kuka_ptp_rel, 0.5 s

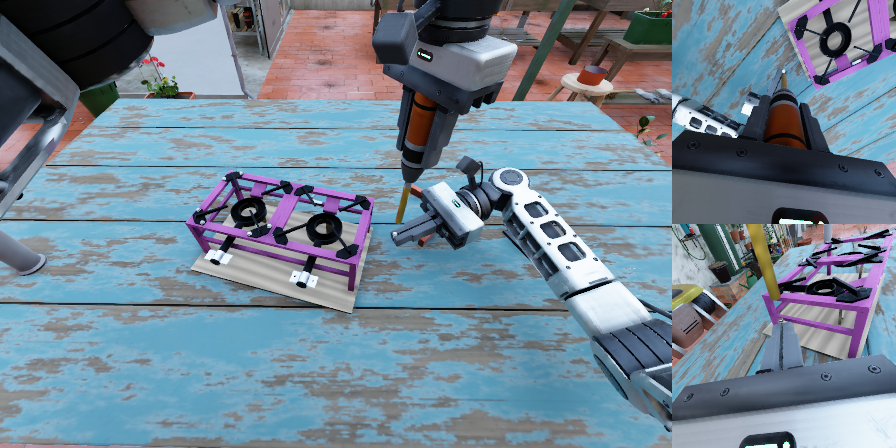R joints 29 29 -24 77 114 -97 94, 405 -111 91, -34 92 -22, 94 35 0, 2. L joints 105 -5 -83 73 103 -99 23, 404 -101 271, 0 0 -100, 84 54 0, 34. Torso joints 358. Base. Head 0 50. Camera 117 0 466, 64 0 -77, 0 -100 0

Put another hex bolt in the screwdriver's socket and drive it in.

R: GRIP(0.0)
L: PTP_REL {A1 -2.62, A2 1.03, A3 -1.42, A4 3.15, A5 -1.88, A6 2.18, A7 1.46}
L: GRIP(24.3)
